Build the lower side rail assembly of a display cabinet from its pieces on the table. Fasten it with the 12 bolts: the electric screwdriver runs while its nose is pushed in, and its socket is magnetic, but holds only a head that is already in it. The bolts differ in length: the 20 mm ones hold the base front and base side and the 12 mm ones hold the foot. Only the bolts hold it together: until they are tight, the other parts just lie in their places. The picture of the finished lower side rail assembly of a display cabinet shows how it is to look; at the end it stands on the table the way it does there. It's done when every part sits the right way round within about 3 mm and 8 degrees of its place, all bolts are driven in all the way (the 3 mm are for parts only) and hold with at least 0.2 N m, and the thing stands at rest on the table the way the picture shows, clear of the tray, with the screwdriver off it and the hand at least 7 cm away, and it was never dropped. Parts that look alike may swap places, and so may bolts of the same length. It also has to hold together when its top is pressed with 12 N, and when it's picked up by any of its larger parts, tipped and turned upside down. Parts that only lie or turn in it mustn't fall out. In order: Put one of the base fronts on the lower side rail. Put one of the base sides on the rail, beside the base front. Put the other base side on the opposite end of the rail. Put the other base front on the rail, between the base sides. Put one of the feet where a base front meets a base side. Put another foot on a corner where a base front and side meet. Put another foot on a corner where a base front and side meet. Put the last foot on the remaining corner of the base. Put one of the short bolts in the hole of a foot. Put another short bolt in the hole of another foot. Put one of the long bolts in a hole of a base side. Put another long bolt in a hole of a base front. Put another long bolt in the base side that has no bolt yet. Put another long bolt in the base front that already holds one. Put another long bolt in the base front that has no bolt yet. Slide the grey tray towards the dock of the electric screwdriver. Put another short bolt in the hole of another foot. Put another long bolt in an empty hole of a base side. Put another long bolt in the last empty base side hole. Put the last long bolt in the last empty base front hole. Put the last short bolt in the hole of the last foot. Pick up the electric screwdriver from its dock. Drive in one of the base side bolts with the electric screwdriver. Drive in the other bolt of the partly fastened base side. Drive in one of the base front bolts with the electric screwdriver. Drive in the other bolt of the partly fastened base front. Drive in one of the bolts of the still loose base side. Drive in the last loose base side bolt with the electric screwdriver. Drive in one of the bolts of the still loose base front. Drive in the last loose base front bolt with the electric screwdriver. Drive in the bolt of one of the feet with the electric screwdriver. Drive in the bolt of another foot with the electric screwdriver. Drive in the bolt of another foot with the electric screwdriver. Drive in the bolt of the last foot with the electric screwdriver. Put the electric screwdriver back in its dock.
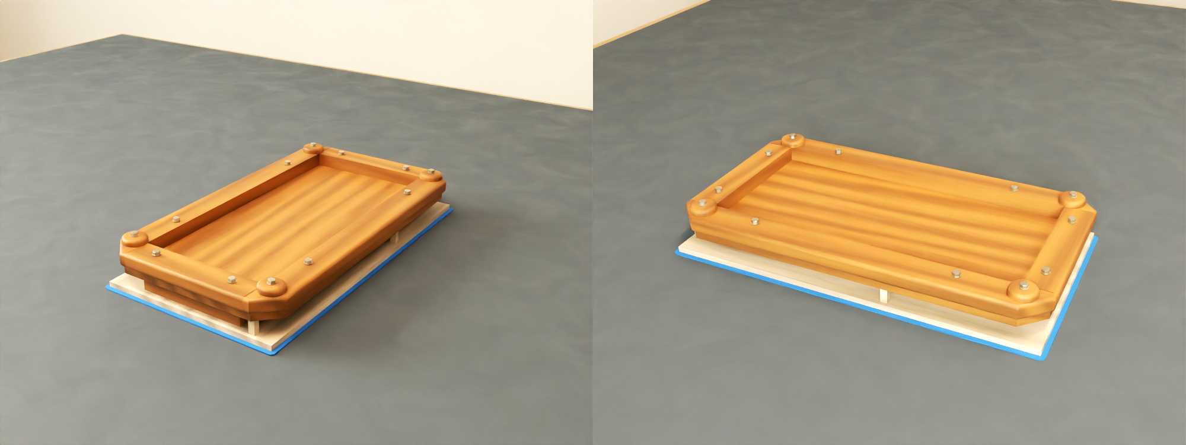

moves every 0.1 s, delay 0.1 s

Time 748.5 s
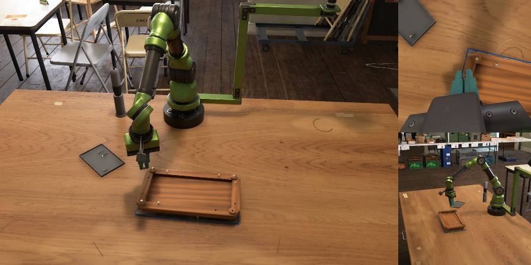C537 R462685448494599509594502534006e477586506

R550495474483472491500
R550496474484472490500
R550498475486472488500
R551500476487472486500e485507492
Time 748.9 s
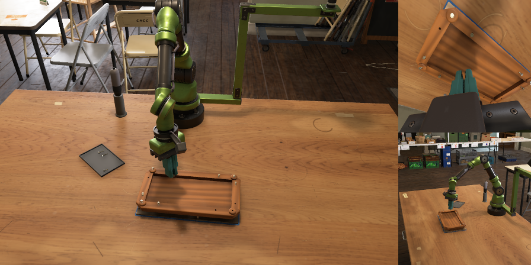C537 R485683437510598486571503570006e479584510

R551502476488473485500
R551504477490473484500
R550506479492473483500
R546507481494475483500
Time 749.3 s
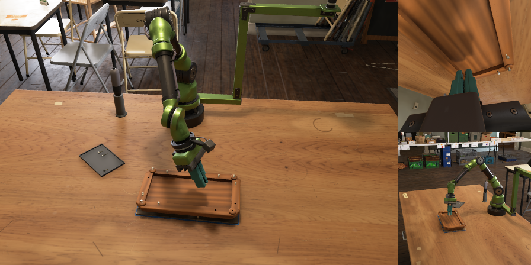C537 R508684427540590481537503593006e472589503

R537508486496480487500
R526511490497487491500
R516513494498493495500
R508513498e494513491
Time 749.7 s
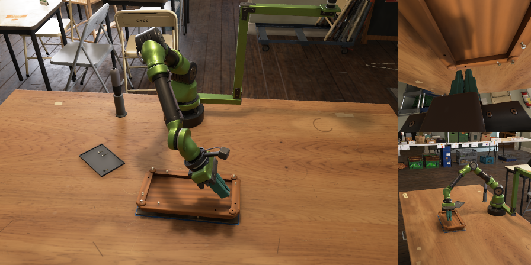C537 R524689422559580490511505599006e466602490

R503510499
R501506500
R501503500
hold
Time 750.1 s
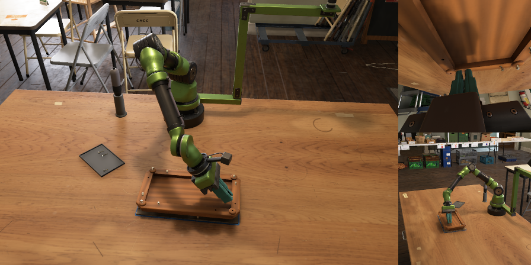C537 R525692422559580490511505599006e465605488

hold
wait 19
R502501499
R504501499
R505501499
